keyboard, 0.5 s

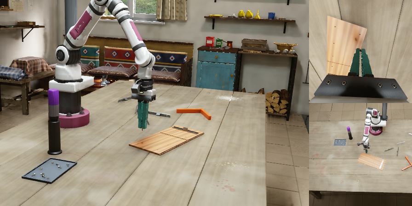R -27 416 1295, 0 100 -1, -90 0 43, 5. Camera 1242, 1 25 97, 100 -4 0

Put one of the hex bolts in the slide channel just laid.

> d62 f5 w85 q49 x5
